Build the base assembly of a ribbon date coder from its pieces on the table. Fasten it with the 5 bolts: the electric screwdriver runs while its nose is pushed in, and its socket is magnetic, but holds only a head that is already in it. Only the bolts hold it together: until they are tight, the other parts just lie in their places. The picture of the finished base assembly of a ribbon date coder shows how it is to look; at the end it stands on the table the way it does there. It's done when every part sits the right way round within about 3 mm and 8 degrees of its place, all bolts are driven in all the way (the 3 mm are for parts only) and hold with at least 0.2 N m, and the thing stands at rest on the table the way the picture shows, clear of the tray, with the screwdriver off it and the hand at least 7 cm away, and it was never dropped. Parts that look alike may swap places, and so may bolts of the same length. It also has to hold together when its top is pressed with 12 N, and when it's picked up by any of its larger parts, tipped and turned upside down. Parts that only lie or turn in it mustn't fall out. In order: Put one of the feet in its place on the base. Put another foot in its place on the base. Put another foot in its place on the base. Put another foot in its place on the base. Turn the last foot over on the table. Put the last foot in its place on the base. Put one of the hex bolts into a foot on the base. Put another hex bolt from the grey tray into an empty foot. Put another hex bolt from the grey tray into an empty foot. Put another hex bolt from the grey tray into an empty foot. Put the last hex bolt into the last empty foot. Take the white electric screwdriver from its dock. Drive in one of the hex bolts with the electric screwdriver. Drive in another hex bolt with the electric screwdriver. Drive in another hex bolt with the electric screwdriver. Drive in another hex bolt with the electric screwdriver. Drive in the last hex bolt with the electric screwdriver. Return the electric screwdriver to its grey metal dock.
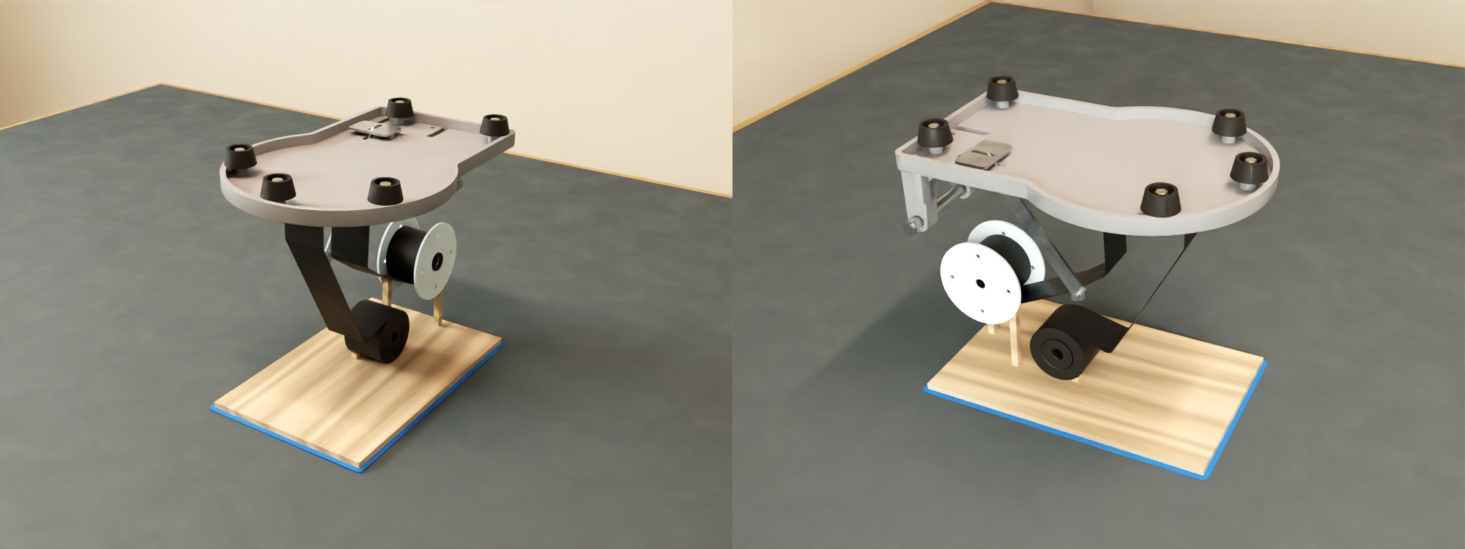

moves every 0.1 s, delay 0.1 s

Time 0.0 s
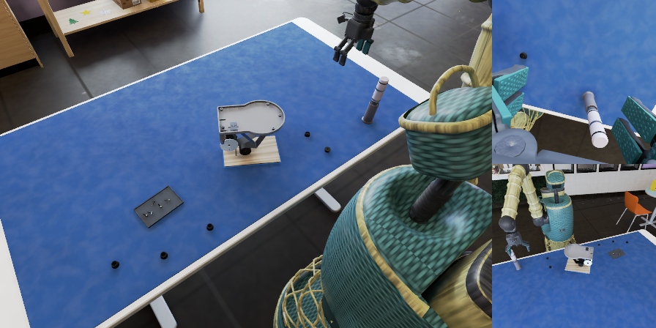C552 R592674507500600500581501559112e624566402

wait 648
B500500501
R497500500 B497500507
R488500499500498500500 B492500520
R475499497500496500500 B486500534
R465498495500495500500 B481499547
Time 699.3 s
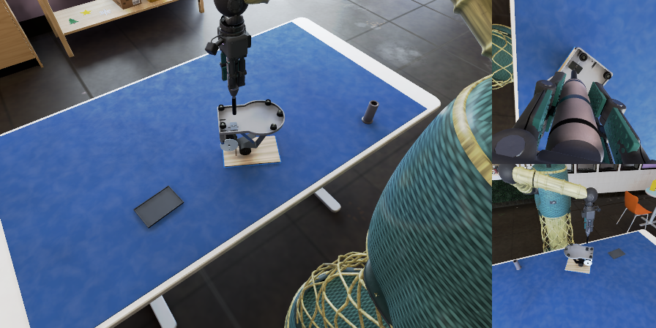C552 R488646440499600500455500590034e604561462

R553500498e546492513
R551507498
R542514499
R529517499
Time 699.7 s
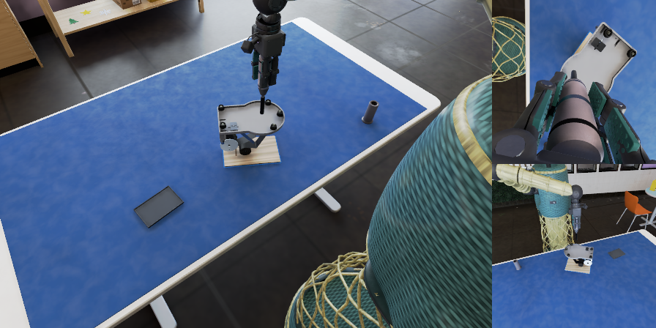C552 R511646439499600500455500589034e624556467

R515515498e511507506
R505511498
R501507499
R500504499
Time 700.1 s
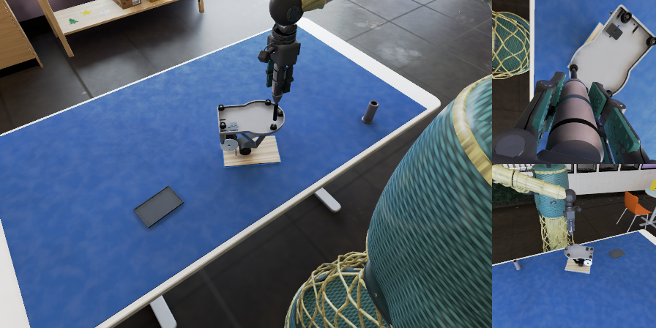C552 R519652439499600499455500589034e630558469

R500502499
R500502499
R500501500
R499501500
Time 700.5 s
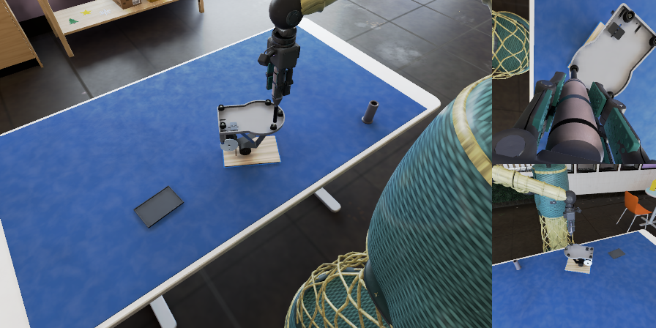C552 R519655439500600499455500589034e630559470

hold
hold
hold
hold
hold
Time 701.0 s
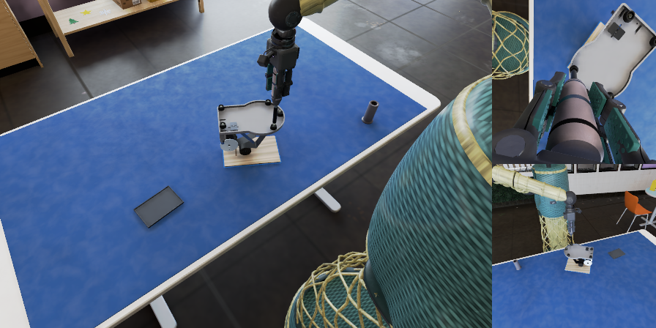C552 R519655439500600499455500589034e629559470

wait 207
R500500499
R500502499
R500503499
R499502500
R499501500
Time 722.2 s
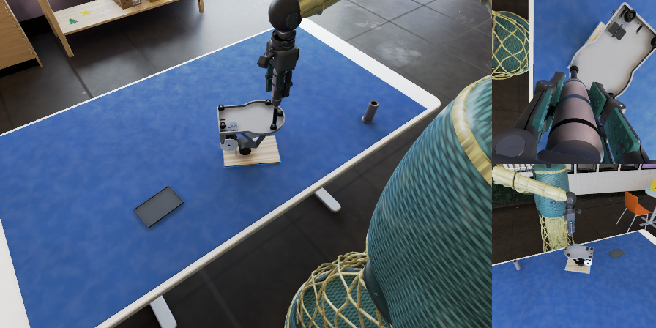C552 R519657439500600499455501589034e629559470

R500501500
R500501500
R500500500
hold
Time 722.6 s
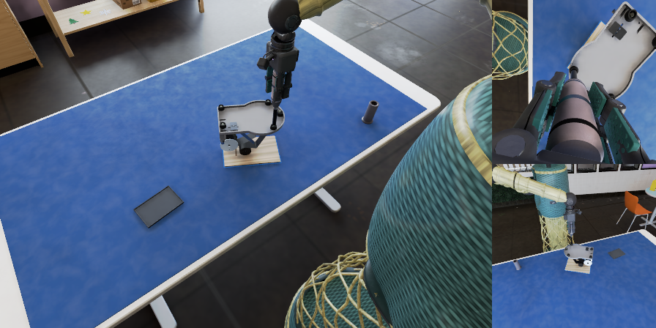C552 R519658439500600499455501589034e629560470

hold
hold
hold
R500499500
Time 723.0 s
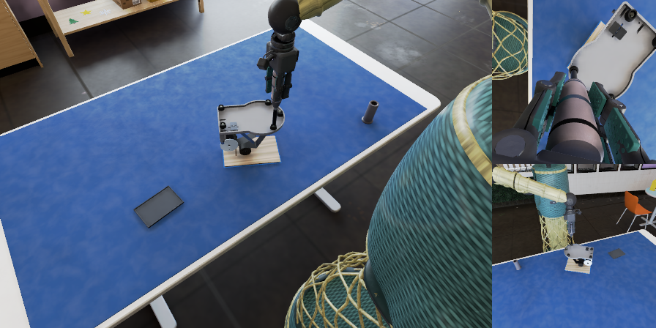C552 R519658439500600499455500589034e629560470

hold
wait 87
R500499499
hold
R500499499
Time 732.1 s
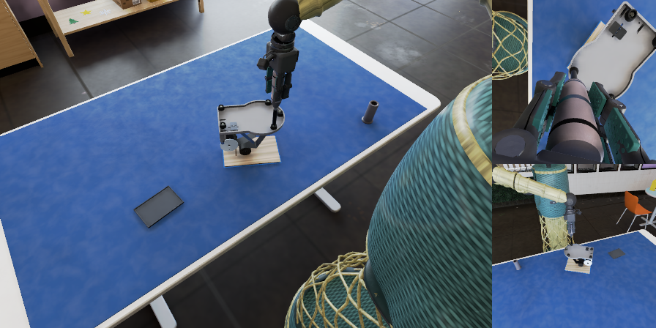C552 R519658439500600499455500589034e629560470

hold
R500499499
R500500499
R500501499
hold
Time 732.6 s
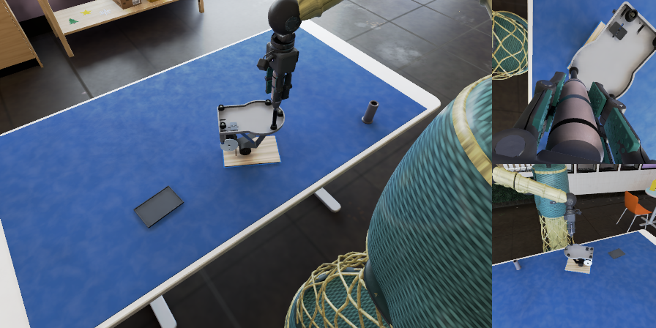C552 R519658439500600499455500589034e628560470

R500501500
hold
R500502500
hold
R500502500
hold
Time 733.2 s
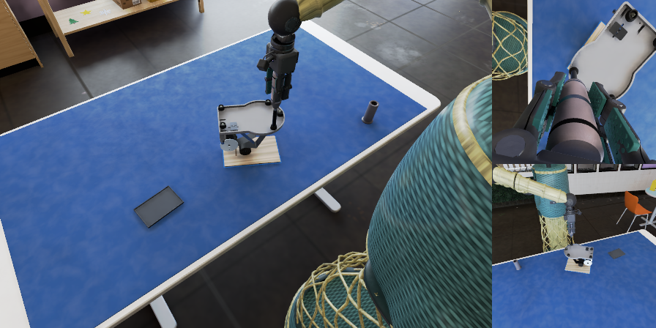C552 R519659439499600499455500589034e628560470

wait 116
R500502500
R500503500
hold
hold
R501503500
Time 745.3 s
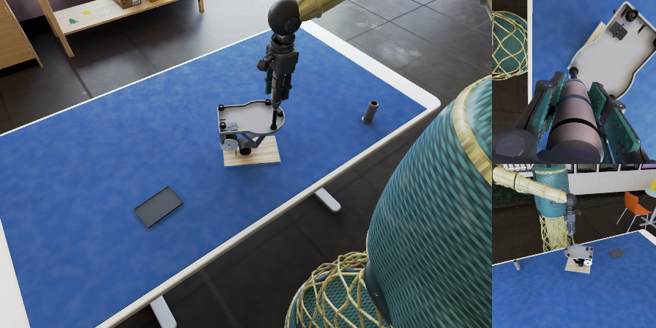C552 R519659439499600499455500589034e628560470

hold
hold
R500503500
hold
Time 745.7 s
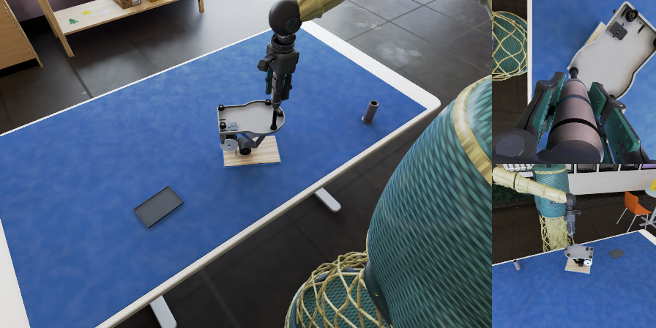C552 R519659439499600499455500589034e628560470

R500503500
R500503500
hold
R500503500
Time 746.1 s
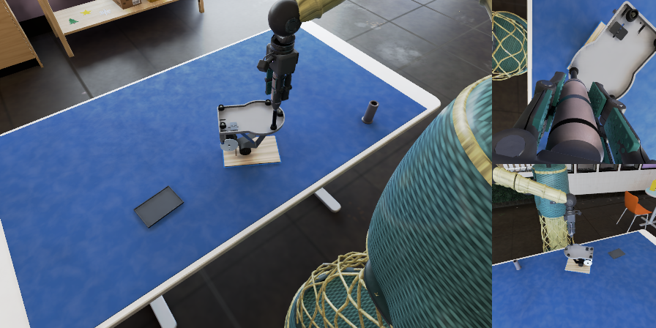C552 R519659439499600499455500589034e628560470

hold
R500503500
hold
R501503500
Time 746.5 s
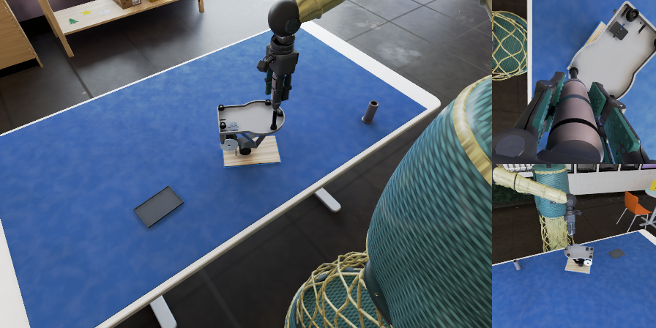C552 R519660439499600499455500589034e628560470

Re501505503
R501503500
R500504501
hold
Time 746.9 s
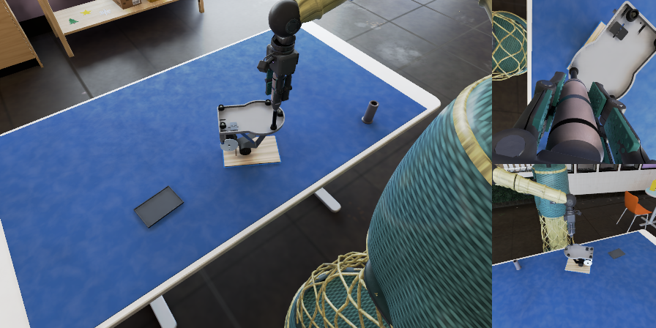C552 R519660439499600499455500589034e628561471

hold
R500503499
hold
hold
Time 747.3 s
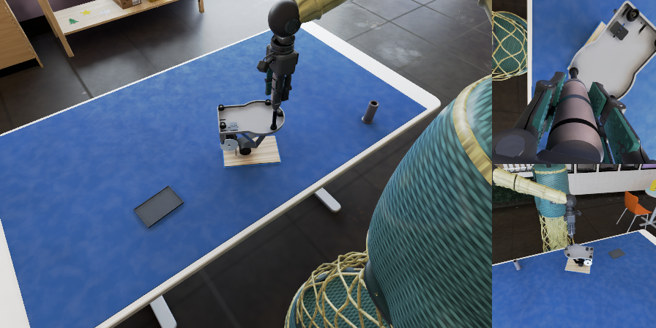C552 R519660439499600499455501589034e628562471

R500504500
hold
R500503500500500500500
hold
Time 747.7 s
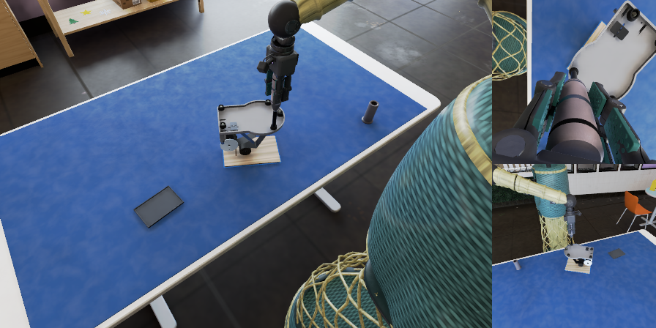C552 R519660439499600499455500589034e628562471

R500503499
hold
R500504500
hold
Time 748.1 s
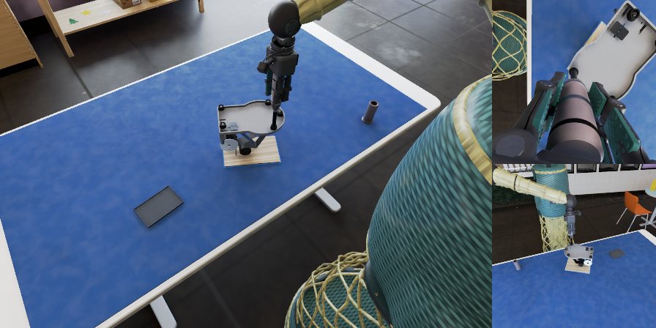C552 R519660439499600499455500589034e628562471

hold
hold
hold
hold
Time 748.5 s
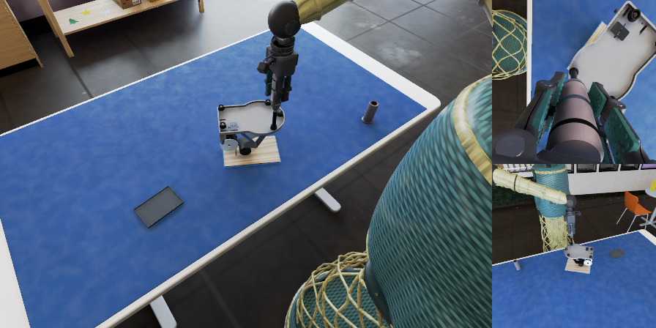C552 R519661439499600499455500589034e628562471

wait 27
R500502500
R500496500
R501488500
R504480505
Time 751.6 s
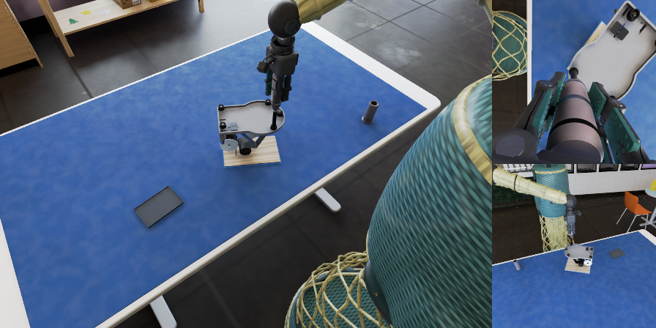C552 R519660439499600499455501589034e628561471

R506472513e516492499
R509477524
R511488533
R510499531
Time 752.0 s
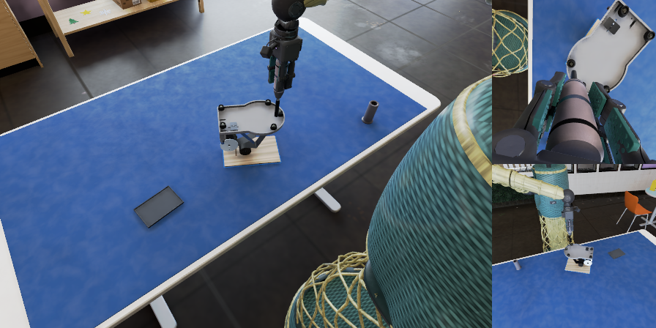C552 R522651444499600499455500589034e634558470

R508506523
R504508512e505508505
R501506504
R501505501
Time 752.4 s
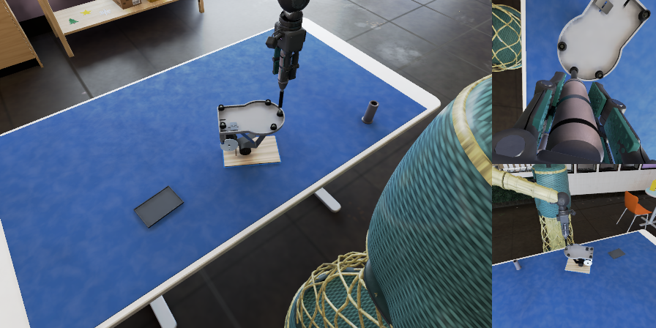C552 R525653455499600499455501589034e640561472

R501503500
R501502499
R500501499
R500501499
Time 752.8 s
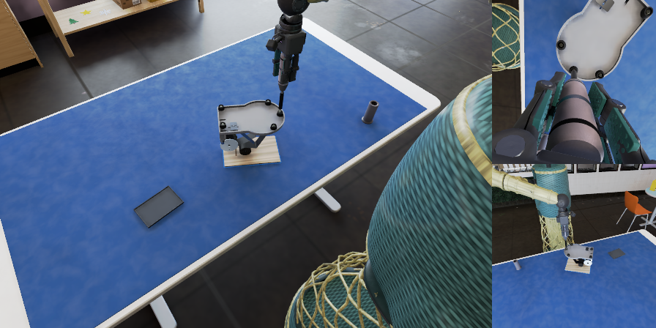C552 R525655455499600499455500589034e640562473

hold
hold
R500499500
hold
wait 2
